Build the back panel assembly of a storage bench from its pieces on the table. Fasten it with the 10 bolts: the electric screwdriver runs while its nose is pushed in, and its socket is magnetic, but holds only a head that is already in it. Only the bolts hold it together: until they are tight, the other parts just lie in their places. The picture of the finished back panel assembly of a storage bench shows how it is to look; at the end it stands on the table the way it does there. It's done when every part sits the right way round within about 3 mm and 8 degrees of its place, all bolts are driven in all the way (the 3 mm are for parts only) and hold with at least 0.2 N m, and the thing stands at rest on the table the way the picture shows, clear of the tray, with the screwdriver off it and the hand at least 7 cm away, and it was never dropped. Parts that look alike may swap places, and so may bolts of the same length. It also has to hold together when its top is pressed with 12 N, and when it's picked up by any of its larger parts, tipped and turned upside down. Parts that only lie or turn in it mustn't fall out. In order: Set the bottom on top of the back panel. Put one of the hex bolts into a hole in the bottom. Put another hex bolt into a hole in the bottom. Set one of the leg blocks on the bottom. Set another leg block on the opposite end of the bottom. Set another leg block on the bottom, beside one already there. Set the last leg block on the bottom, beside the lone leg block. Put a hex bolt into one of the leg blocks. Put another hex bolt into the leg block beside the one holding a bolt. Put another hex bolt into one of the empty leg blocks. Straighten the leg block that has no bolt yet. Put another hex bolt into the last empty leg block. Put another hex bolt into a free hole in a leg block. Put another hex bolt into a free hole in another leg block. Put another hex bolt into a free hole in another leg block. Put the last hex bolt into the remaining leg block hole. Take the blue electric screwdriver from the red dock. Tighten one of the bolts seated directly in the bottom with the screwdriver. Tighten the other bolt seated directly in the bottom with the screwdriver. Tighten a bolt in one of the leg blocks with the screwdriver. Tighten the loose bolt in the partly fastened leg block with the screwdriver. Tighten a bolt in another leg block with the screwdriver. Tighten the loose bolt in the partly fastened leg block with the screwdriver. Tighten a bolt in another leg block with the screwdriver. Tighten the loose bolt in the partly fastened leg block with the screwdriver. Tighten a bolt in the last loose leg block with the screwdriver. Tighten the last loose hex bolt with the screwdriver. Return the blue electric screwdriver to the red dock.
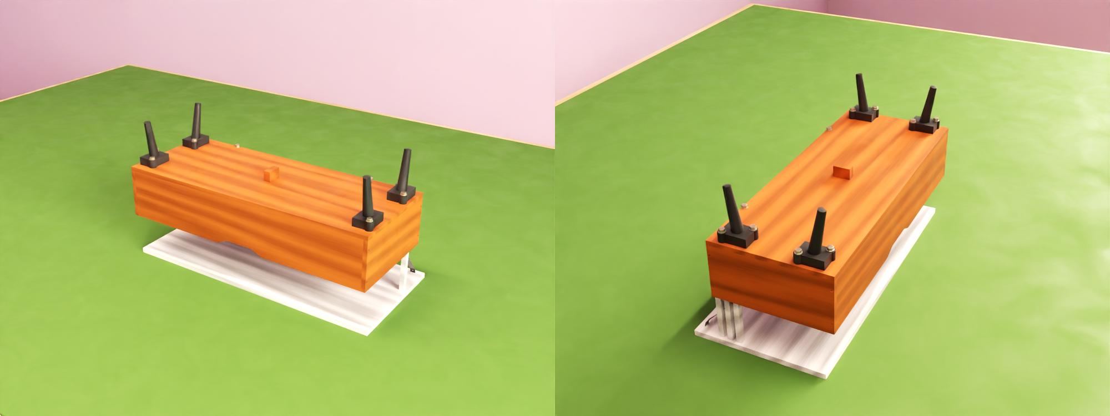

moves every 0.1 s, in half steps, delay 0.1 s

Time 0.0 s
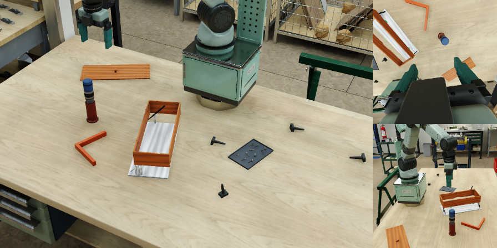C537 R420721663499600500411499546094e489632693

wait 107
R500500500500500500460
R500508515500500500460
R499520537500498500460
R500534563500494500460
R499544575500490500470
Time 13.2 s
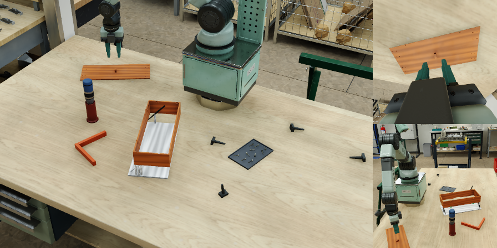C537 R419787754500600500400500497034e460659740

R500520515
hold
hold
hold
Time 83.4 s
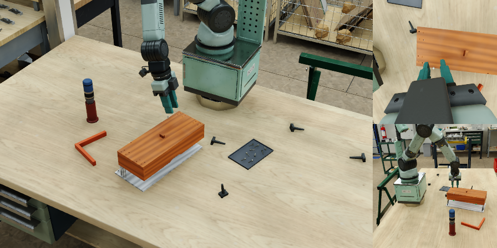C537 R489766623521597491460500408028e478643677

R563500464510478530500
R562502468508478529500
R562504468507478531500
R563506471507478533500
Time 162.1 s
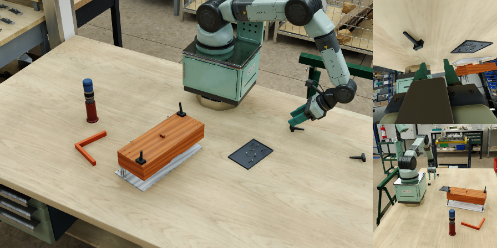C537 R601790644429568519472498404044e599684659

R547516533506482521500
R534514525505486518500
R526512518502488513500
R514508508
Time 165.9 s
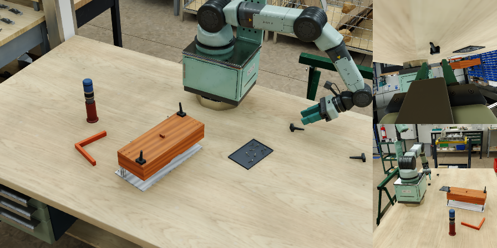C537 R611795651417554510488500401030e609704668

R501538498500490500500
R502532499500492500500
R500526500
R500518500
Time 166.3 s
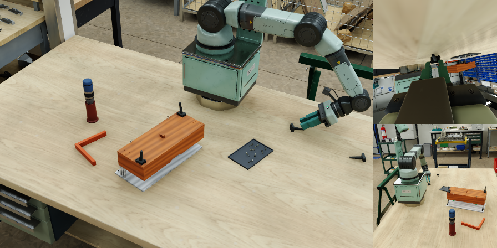C537 R611802651416554505495500400020e610710670

R500512500
R500508500
R500508500
hold
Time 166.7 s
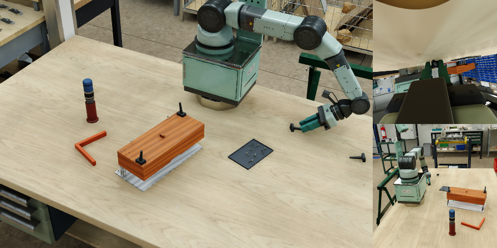C537 R611805651416554504495500400020e611713670

hold
R500502500501500498480
hold
hold
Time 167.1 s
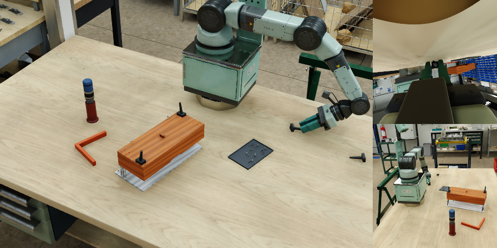C537 R611805651416554504495500400020e611713670

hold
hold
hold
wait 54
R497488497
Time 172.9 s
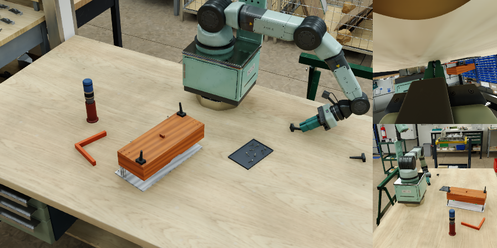C537 R612805650416555504495500400007e610713670

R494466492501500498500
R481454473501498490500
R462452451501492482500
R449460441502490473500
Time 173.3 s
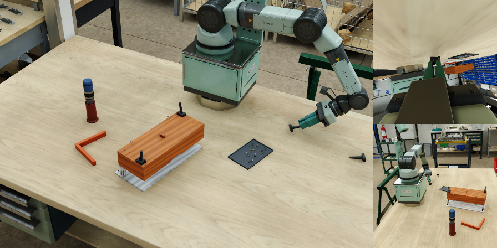C537 R608799647419559503497501400008e609704668

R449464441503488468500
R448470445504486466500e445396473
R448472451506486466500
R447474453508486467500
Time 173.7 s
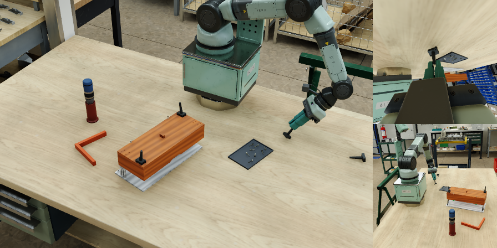C537 R597791634435576498507503400007e599681661

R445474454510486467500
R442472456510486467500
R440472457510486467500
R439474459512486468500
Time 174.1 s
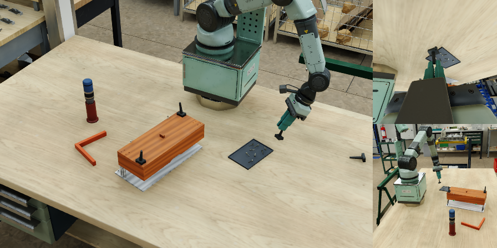C537 R585786625456590497519506402006e582664654

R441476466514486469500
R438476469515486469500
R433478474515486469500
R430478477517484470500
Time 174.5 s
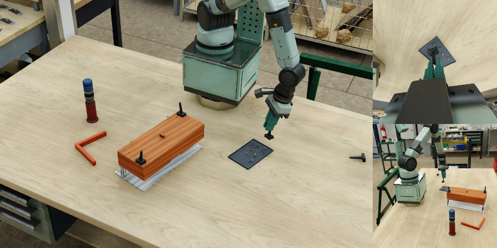C537 R571780617478597503531510405006e560654647

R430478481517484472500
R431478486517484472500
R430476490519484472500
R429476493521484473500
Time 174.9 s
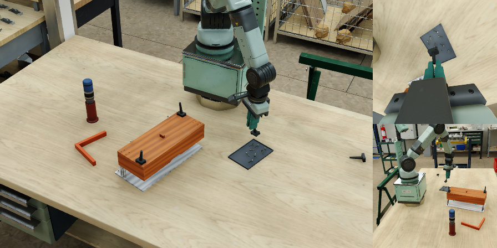C537 R556775614498599514545513412006e532651643

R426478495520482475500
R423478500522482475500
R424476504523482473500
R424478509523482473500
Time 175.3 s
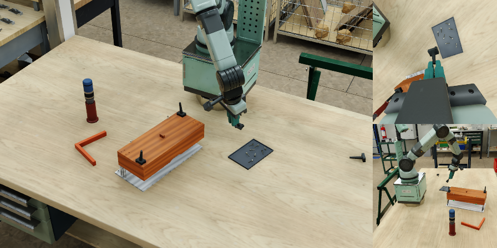C537 R540770613514595529558516420006e507654643

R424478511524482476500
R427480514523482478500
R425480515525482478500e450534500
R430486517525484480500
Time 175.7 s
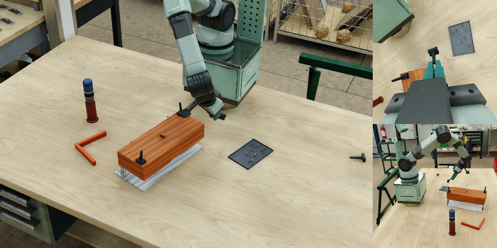C537 R524765616525584547571517432006e490660645

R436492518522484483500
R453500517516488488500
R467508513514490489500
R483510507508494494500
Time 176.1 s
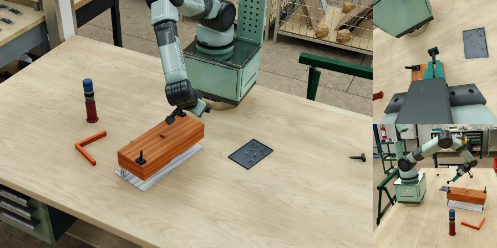C537 R512764620529573561580517442006e482668644

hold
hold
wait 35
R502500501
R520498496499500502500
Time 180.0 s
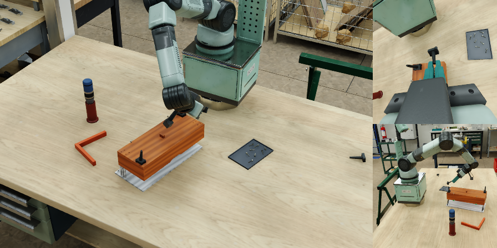C537 R510765620529572564581517444006e481670643

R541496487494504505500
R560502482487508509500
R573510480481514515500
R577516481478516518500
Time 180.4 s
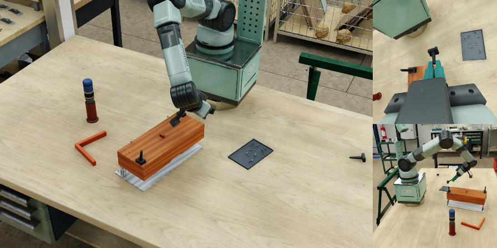C537 R518765618528575559579517441006e485668642

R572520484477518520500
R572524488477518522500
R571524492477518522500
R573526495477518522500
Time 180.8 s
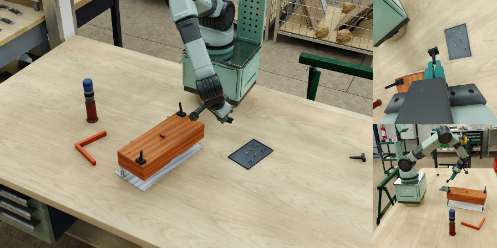C537 R534770614522588543568518428006e496661641

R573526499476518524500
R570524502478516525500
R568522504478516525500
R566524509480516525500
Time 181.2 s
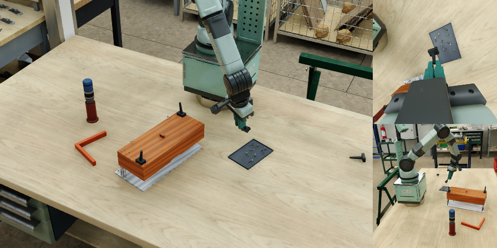C537 R550775614510596525555516418006e514655640

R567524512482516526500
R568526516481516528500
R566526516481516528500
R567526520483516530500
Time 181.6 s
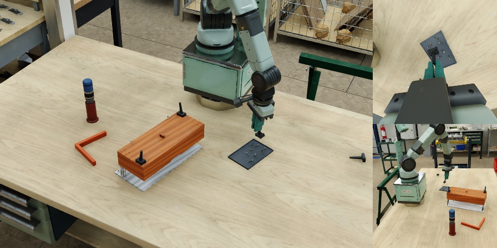C537 R565780616494599511541513410006e539653641

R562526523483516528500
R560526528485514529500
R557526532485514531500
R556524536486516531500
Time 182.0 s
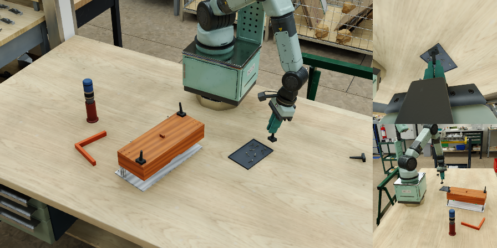C537 R579786621473596501528509405006e567658648

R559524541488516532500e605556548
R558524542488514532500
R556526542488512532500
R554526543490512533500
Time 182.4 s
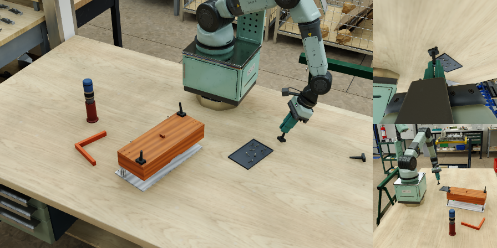C537 R591792629451587497515505401006e589670658

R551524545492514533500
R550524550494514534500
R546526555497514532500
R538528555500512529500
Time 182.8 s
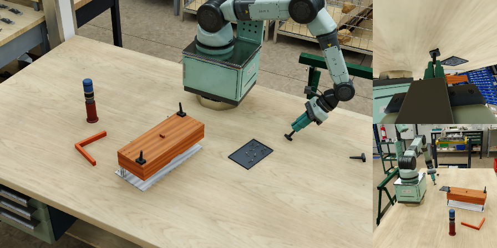C537 R603796639431572497505501400007e604687666

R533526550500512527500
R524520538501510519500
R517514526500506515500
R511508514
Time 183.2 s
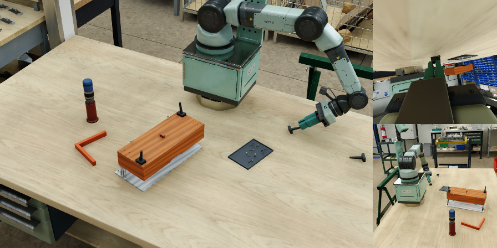C537 R610801649418557502497499400006e611705671

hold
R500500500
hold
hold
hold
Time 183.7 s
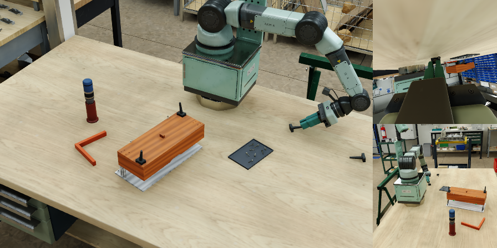C537 R611802651416555503496499400006e611709672

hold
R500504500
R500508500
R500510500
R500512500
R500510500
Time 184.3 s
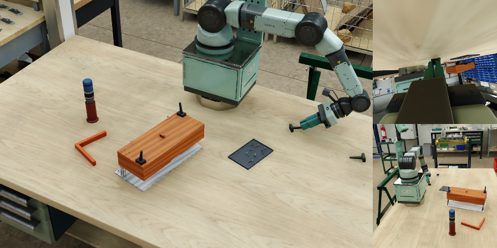C537 R612803651416555503496499400006e611710672

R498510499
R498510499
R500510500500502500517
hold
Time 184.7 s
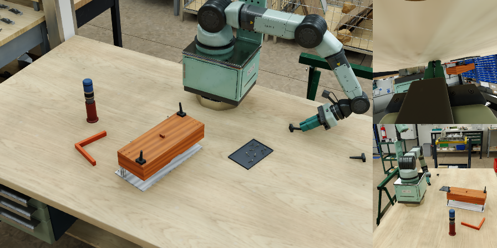C537 R612805650416555503496499400006e611712672

R500500500500500500500
hold
hold
hold
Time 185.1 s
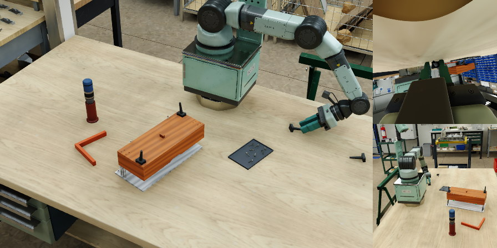C537 R611805650416554504495499400023e611713672

hold
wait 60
R500496500501500498500
R500492500500500494500
R498492499500498487500
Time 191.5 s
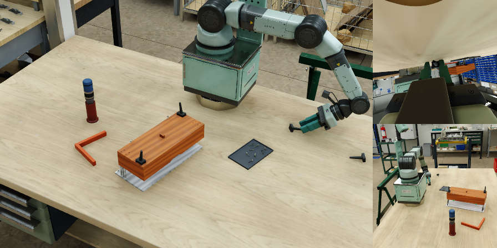C537 R612805650417555504495500400023e611712672

R496494499499498481500
R498496501499498475500
R498500501499498475496
R498502499499500481500
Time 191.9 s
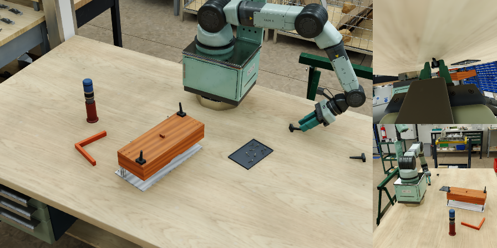C537 R611804651426567502497499400023e610701671

R499504498501500490500
R500506500
R500506500500500500500
R500506500
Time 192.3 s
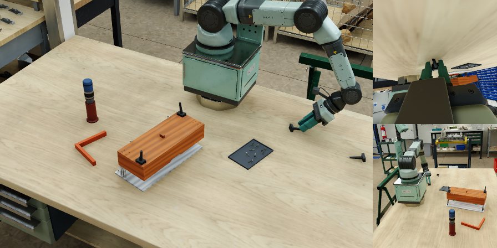C537 R611805650431572502497500400019e609696670

R500504500
hold
R500500500500500500480
hold
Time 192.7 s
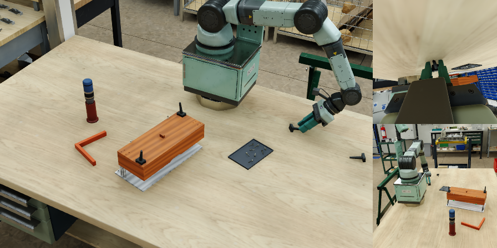C537 R611806650431572502497500400019e609697670

hold
hold
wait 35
R500500500500500500514
R500500500500500500507
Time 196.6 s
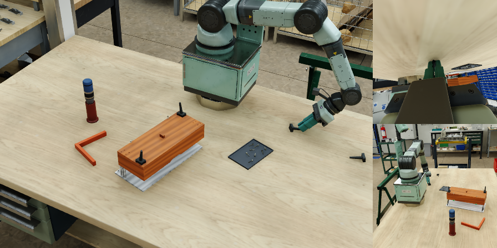C537 R611806650431572502497500400007e609697670

hold
hold
hold
hold
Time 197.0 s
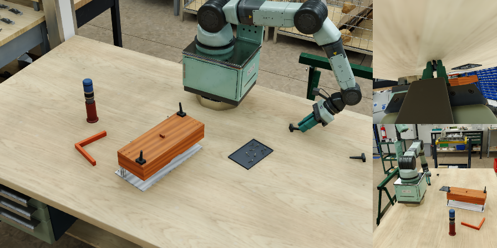C537 R611806650431572502497500400014e609697670

hold
R500502500
hold
R500504500
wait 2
R500504500500500500486
hold
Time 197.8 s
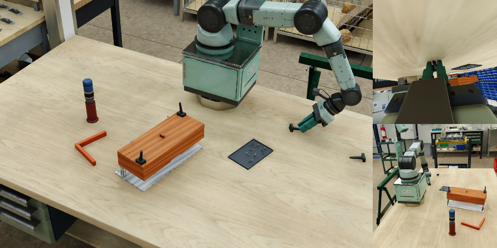C537 R611806650430572502497500400014e609697670

hold
hold
hold
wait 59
R498498499
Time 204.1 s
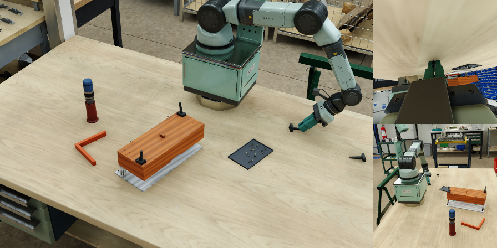C537 R611806650430572502497500400007e609698670

R493480494499500498500
R486460483500498494500
R472452462502496486500
R458456446504492478500
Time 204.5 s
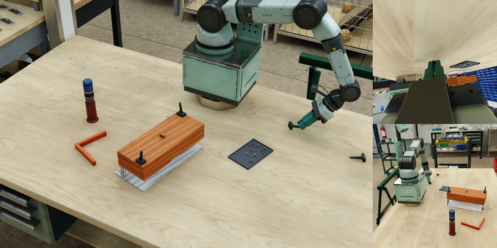C537 R609800648433574501498500400007e607692669

R453464442505490470500
R448468443506488466500
R446474449508488467500
R448476451508488467500
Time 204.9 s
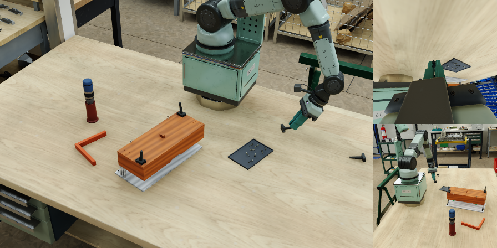C537 R598793636451587500506503400007e595674661

R447474453510486467500
R444470456512486468500
R442470462512486466500
R441472466512488466500
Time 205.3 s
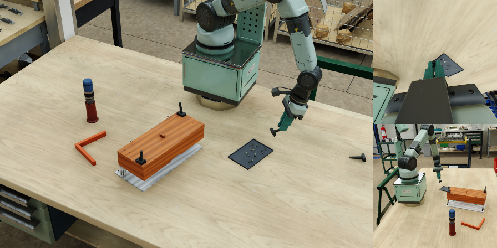C537 R586787626474596503518508402007e575661652

R440472470514488469500
R440472472515486471500
R437474473515484471500
R434476476517484470500
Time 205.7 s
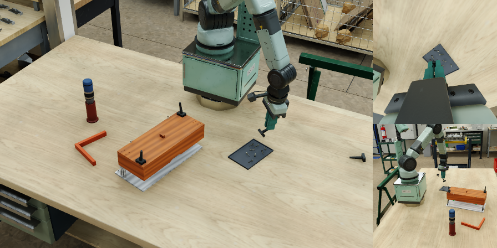C537 R573781619495599511530512405007e549653643

R433476480517484470500
R432476482519484470500
R429476485519484472500
R428478489519486472500
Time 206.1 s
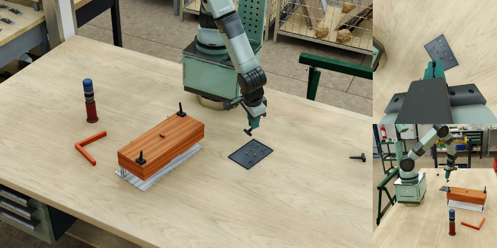C537 R559776615515596524544515412007e520655639

R425478492521484473500e403530502
R428476495520482475500
R425476499520482475500
R424478502522484475500
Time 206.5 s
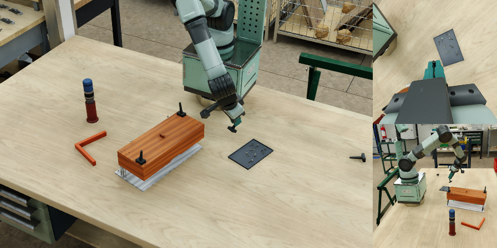C537 R543770614529587540558517420007e498661640

R422480508524482476500
R424482511524482476500
R425484515523482478500
R426486518523482478500
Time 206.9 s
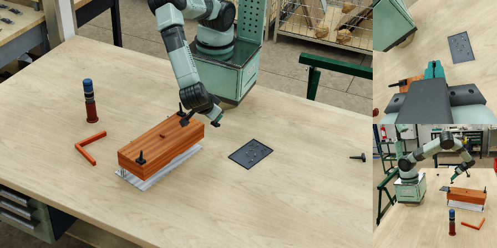C537 R526766616538573557571518431007e485670641

R432490517520484481500
R440496518518486482500
R458504515514488488500
R476510512511490493500
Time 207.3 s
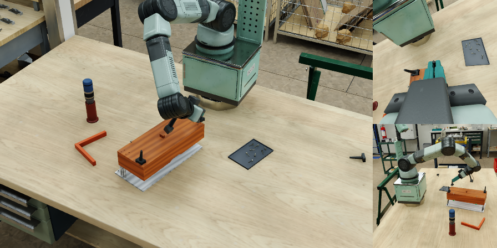C537 R512764620540558571580516442007e477680641

R490508505
R498504501502500499500
hold
R500500500500500500500
